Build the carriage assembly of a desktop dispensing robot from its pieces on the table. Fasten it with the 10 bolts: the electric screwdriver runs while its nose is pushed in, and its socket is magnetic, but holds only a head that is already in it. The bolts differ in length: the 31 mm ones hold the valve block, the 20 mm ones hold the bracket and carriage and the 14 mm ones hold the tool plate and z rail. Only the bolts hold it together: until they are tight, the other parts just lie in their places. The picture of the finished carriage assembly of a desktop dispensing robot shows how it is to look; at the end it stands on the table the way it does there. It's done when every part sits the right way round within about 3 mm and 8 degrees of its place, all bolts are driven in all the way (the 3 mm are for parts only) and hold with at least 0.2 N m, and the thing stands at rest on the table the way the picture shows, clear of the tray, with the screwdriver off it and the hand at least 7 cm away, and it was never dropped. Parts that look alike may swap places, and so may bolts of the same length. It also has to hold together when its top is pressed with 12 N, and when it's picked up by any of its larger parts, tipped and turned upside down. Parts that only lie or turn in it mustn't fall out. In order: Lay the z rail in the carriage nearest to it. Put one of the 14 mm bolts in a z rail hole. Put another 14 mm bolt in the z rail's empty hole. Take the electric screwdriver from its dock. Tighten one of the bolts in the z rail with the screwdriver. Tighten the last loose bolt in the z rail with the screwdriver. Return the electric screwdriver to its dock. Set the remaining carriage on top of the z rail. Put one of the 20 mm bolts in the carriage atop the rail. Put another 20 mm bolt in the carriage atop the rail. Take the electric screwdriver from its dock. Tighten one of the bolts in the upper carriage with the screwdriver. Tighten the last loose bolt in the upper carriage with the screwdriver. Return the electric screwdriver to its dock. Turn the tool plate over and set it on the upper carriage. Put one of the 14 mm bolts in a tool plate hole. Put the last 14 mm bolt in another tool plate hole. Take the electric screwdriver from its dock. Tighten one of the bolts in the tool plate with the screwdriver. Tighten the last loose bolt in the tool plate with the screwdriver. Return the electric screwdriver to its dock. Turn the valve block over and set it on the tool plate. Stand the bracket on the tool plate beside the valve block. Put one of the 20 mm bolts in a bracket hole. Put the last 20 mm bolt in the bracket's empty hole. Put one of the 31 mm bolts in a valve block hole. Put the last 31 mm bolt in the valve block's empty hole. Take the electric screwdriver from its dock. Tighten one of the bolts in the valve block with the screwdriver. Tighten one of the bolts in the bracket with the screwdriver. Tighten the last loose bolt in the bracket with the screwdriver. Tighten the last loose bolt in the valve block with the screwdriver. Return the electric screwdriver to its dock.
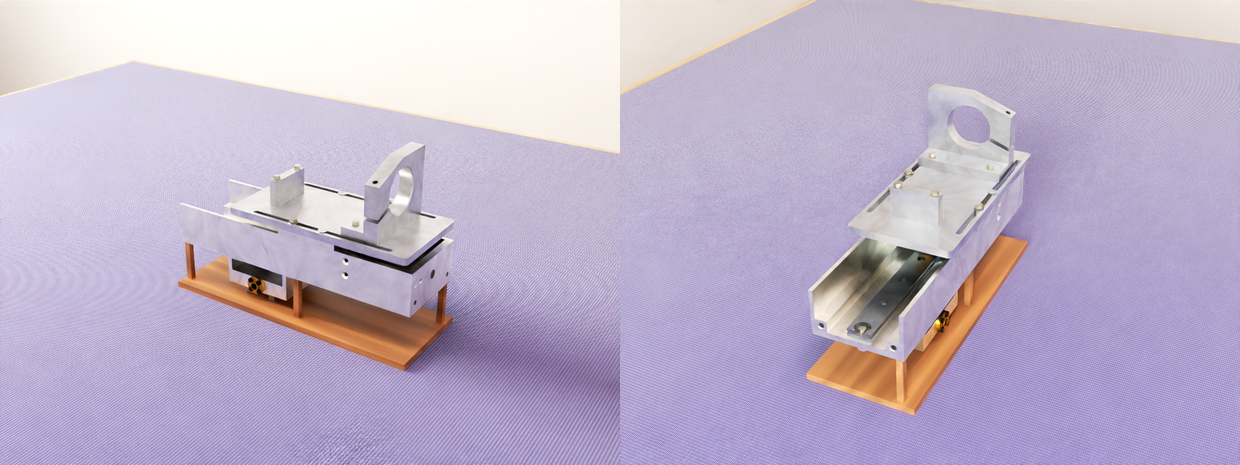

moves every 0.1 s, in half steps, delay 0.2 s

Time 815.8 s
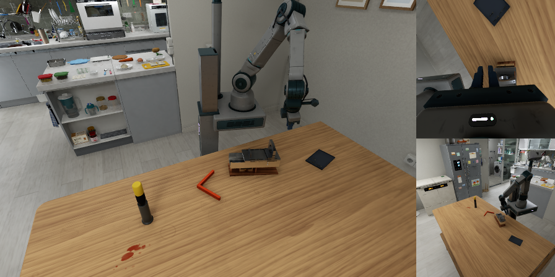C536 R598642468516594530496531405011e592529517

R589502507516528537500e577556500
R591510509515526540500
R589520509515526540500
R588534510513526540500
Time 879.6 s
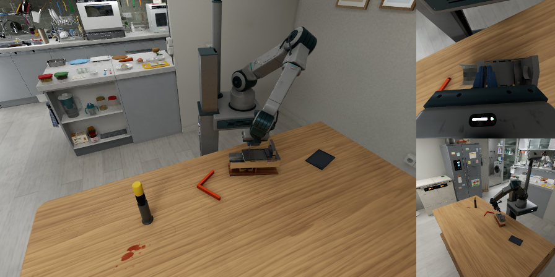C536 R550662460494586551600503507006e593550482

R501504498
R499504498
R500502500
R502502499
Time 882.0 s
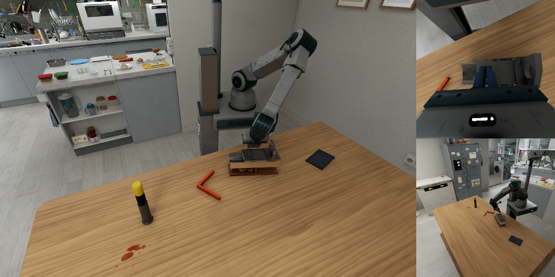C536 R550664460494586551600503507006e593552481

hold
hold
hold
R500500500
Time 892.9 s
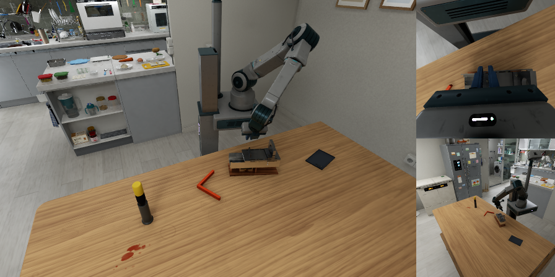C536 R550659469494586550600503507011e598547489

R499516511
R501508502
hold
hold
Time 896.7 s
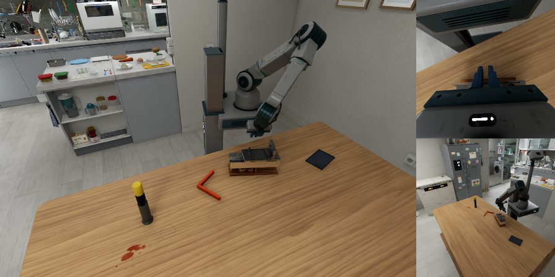C536 R557662478494586551600503507011e606547491

R522470496500510508500
R544470492500518515500
R571474487500526523500
R587480485500534529500
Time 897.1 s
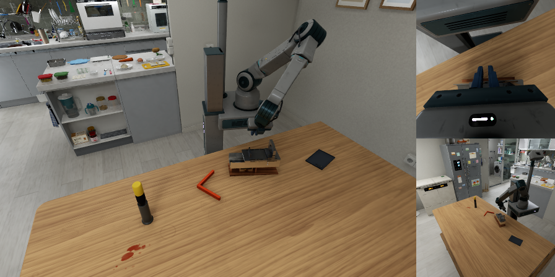C536 R558658477494586551600505504011e607545494

R593488483499538533500
R588494482497540536500
R587496483495542536500
R585498483493542537500
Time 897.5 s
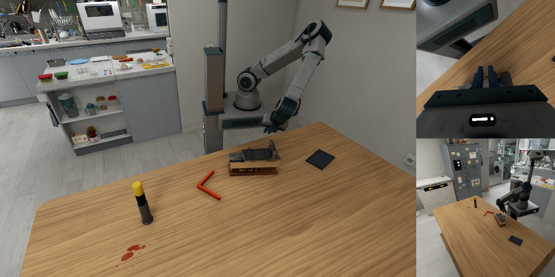C536 R574653474489585552596524483011e618549503

R583500484494542539500
R580502483494542539500
R582502482492544539500
R583500484490544540500
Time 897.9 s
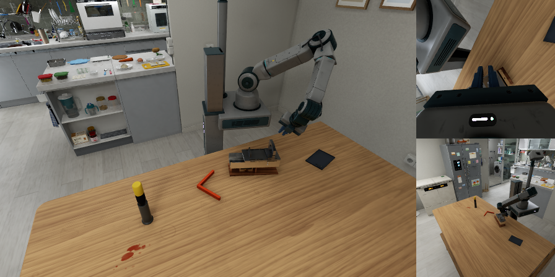C536 R592653471482582554577546456011e631559510

R581498484489544542500
R579498485489542542500
R577500485488542540500
R579504485486542541500
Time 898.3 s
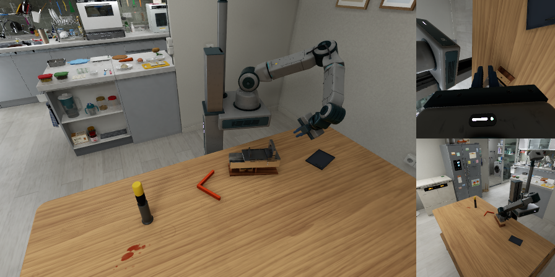C536 R609652468475580555544560433011e640571515

R576510484485542543500e514546490
R576520484485540543500e504534478
R572530485484540542500e498532469
R573540487482540540500e497536466
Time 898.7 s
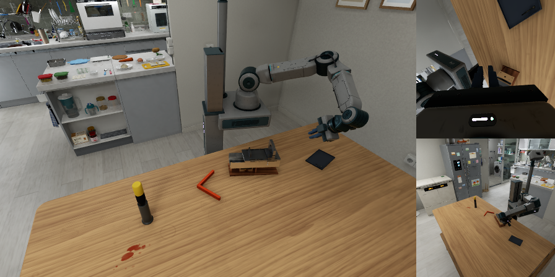C536 R625653465467576556504560420011e644582515

R565552489482538540500e499546465
R557562489482536540500e498554461
R545576490480536541500
R535584491479534539500
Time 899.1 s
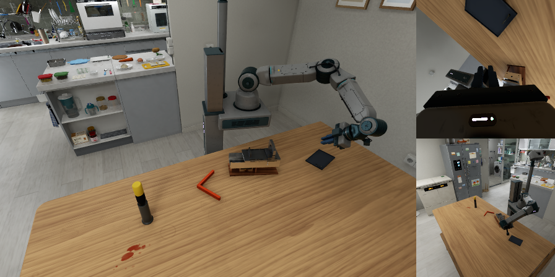C536 R640660462461572557465546418011e644590509

R522590496479532537500
R512592499480530534500
R504584499481526530500
R499572498486522525500
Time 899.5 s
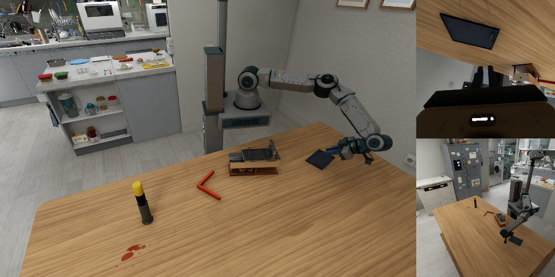C536 R648676461454568558437521425011e644606502

R498554499490514515500
R498540499494508508500
R500522500
hold
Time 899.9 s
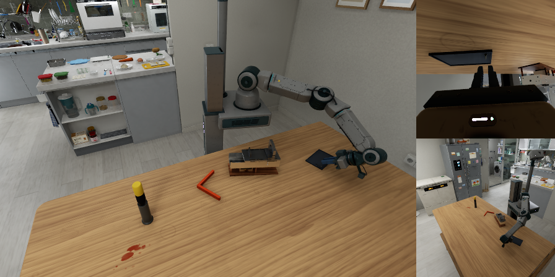C536 R648692461451565558424501435011e641620498

hold
hold
hold
hold
hold
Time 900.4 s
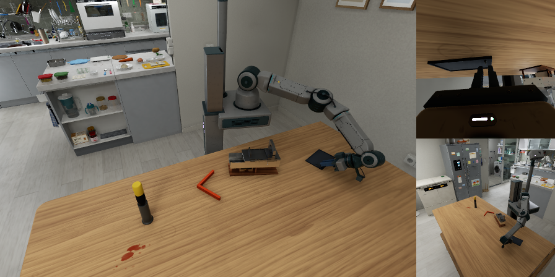C536 R648694461451565558423500436011e640622498

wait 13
R500504500
R497510505500496500500
R495516505
R495512505
R497508503500498500500
R501504504500494500500
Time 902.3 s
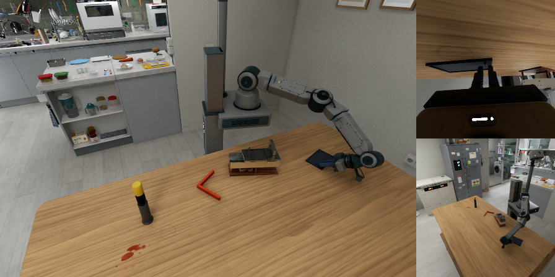C536 R648696461450565557424500435011e641623499

R503502503500492500500
R503500503500490500500
R501500502500490500500
R503500503500490500500
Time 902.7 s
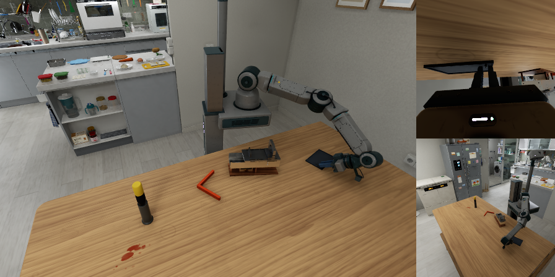C536 R648697462448565556427500432011e641623500

R502502501500492500500
R502502499500498500500
R499504498500502500500
R500506500
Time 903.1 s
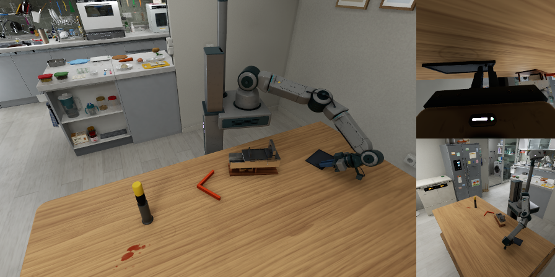C536 R648697462445565552431500427011e642624501

R501506502
hold
hold
hold
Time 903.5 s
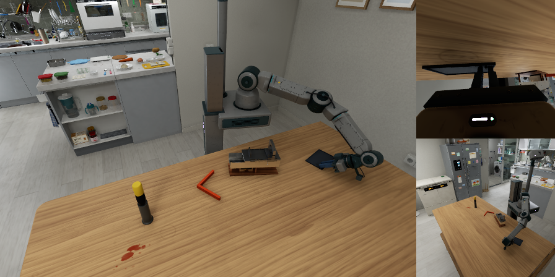C536 R648698462445565552431500428011e641625501

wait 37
R500502500500500500489
hold
hold
hold
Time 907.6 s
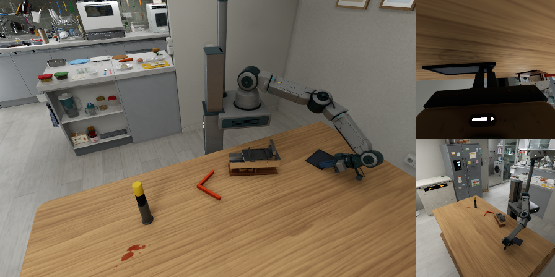C536 R648698462445565553431500428006e641625501

R500494500
R499482498501500498500
R498460499502498493500
R496440501505496488500
R497418503509492481500
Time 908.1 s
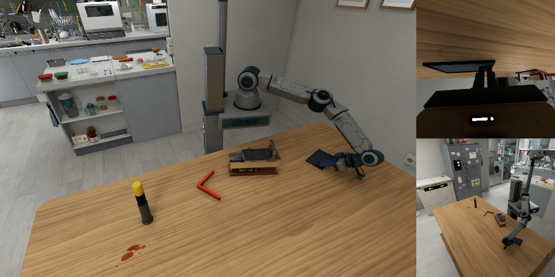C536 R648696462446565553431501428006e642623501

R497400505512488474500
R496390501514486467500e507388519
R492390500513484465500e494378508
R482398495513482463500
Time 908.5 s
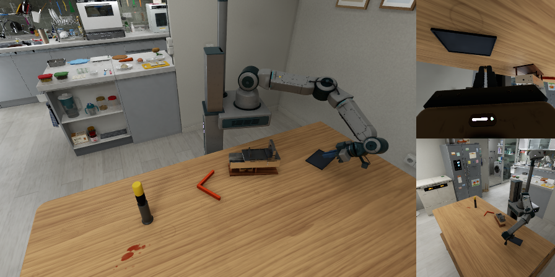C536 R647682462451569554435513425006e645609506

R468408496514482461500
R455416495512480460500
R440430491512478460500
R429444490509478458500
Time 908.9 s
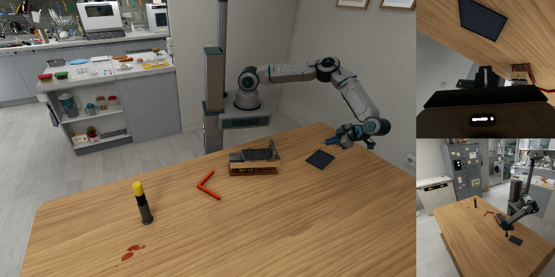C536 R643658462466576556454538420006e643586508

R419456491507478457500
R409470491505476457500
R404482489503474458500e455440479
R404492489503474456500
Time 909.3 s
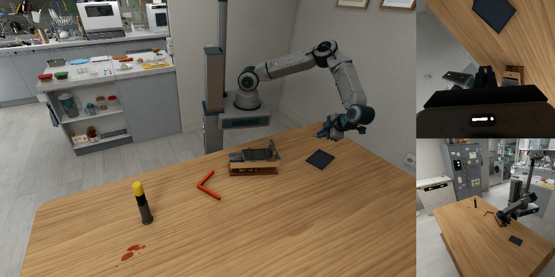C536 R627648460482581556481553417006e636568508

R405498493501474456500
R406500496499474457500
R405500494497474457500
R404500491495476458500
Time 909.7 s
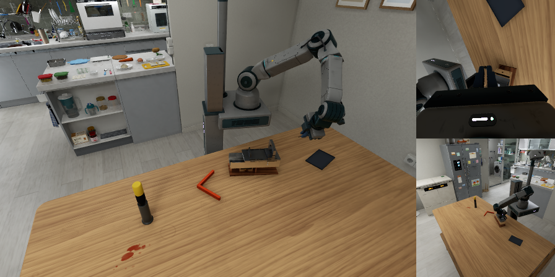C536 R607647458497584555513555417006e625556502

R401500487493476458500
R399498486491476459500
R397500488490476461500
R394502489488476464500
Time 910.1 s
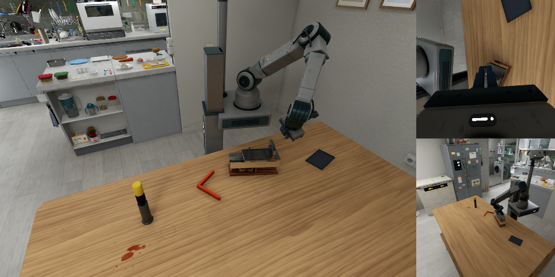C536 R587647456513584552542543420006e611548494

R394508491488478464500
R394518491489480466500
R398530492487480468500
R414542494486482473500
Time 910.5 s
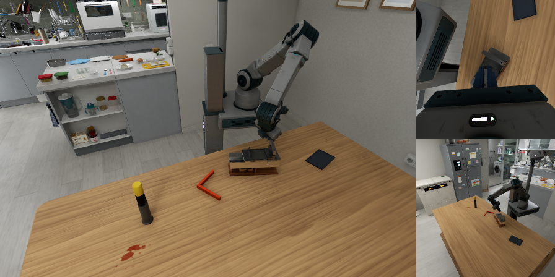C536 R569648454526583549561525425006e594545483

R437552498488486478500
R465552499492490486500
R487542497
R499528498
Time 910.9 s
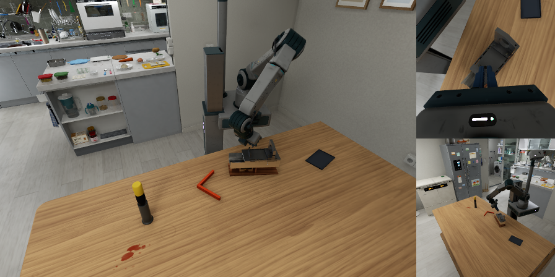C536 R550657453537581546574504433006e579550472

hold
R502502499
hold
hold
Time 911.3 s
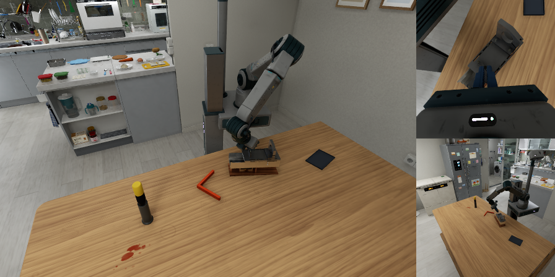C536 R549662453537581545575502434006e577554468

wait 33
R500504500
R500506500
hold
R499502498
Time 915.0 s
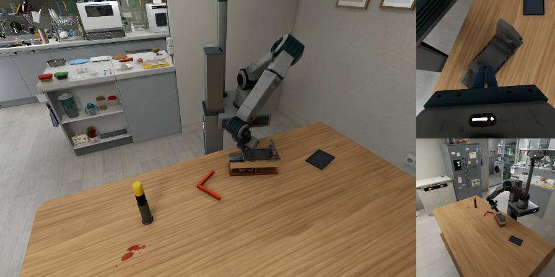C536 R549663453537581545575502434006e577554468

R502502499
hold
R502500501
R499500502
hold
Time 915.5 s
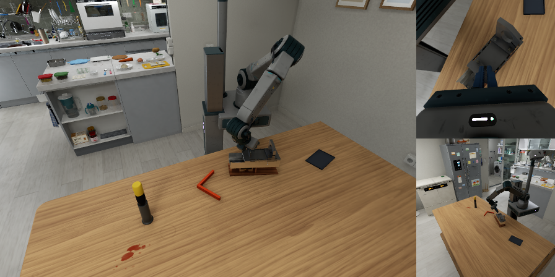C536 R550663453537581545575502434006e577555468

R496500501
R498500499
R499500496
hold
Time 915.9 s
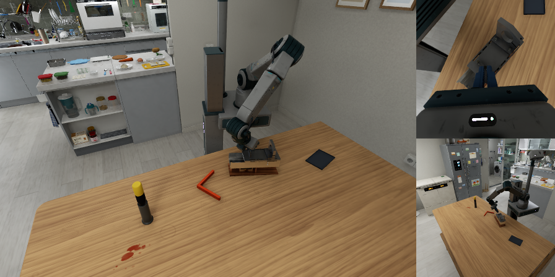C536 R549663453537581545575502434006e577555468

R504502499
hold
R502500501
R501500502
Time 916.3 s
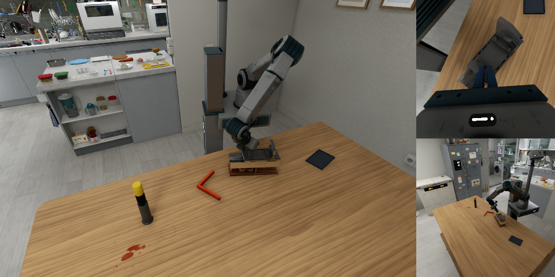C536 R549663452537581545575502434006e577555468

R499500504
R499500502
R499500498
hold
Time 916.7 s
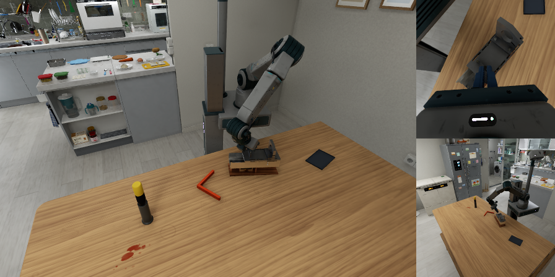C536 R550664453537581545575502434006e577555468

hold
hold
hold
Re511510495
hold
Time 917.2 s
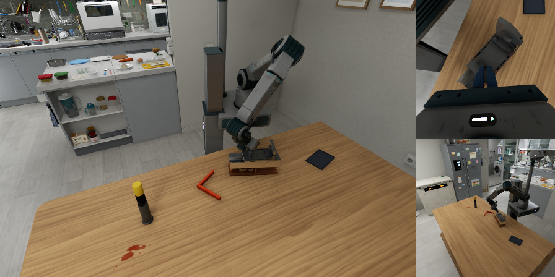C536 R549664453537581545575502434006e577555468

hold
hold
hold
hold
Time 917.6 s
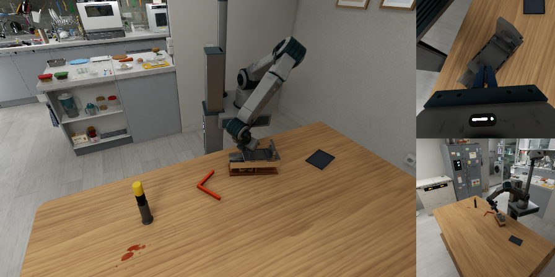C536 R550664453537581545575502434006e579556467

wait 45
R498496501
R496496501
R498500501
R500504500
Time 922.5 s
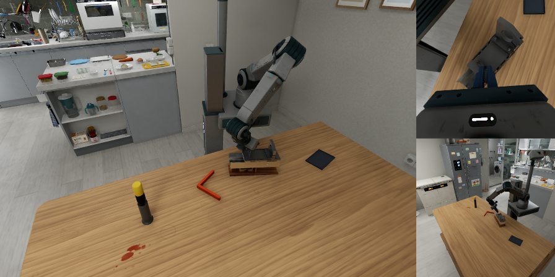C536 R549663453537581545575502434006e579556467

hold
R502500499
R501500502
hold
R497500503
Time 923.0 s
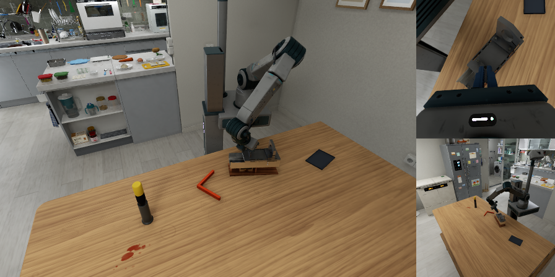C536 R549664453537581545575502434006e579556467

R496500501
R498500499
R501502496
hold
